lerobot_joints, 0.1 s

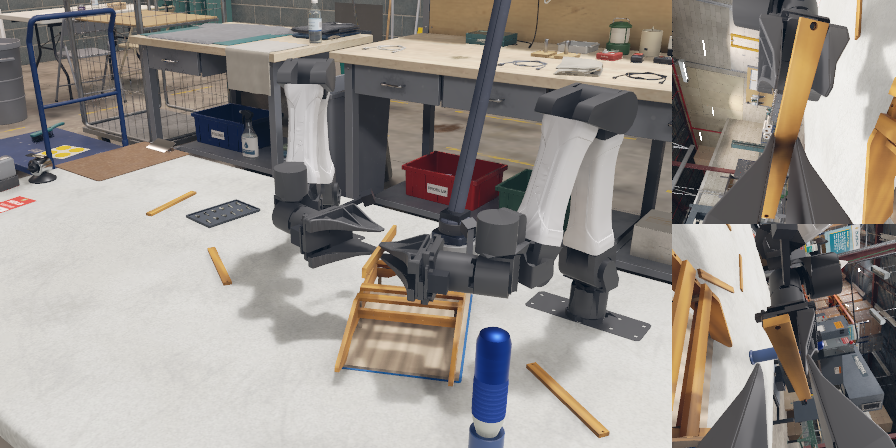R joints 31 13 146 -69 41 91, 299 29 153, 17 98 -1, 2 0 100, 36. L joints 11 5 154 -69 32 89, 334 73 158, 35 -94 -1, 0 1 -100, 15. Camera 1151 657 618, -71 -59 -38, -64 77 -2
{"right_j1.pos": 31.4, "right_j2.pos": 13.1, "right_j3.pos": 146.4, "right_j4.pos": -68.9, "right_j5.pos": 41.3, "right_j6.pos": 90.8, "right_grip.pos": 48, "left_j1.pos": 11.5, "left_j2.pos": 5.2, "left_j3.pos": 154.0, "left_j4.pos": -68.6, "left_j5.pos": 32.0, "left_j6.pos": 89.1, "left_grip.pos": 20}

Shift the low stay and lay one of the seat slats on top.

{"right_j1.pos": 31.5, "right_j2.pos": 14.2, "right_j3.pos": 144.5, "right_j4.pos": -68.9, "right_j5.pos": 41.7, "right_j6.pos": 90.8, "right_grip.pos": 48, "left_j1.pos": 11.5, "left_j2.pos": 5.2, "left_j3.pos": 154.0, "left_j4.pos": -68.6, "left_j5.pos": 32.0, "left_j6.pos": 89.1, "left_grip.pos": 7}
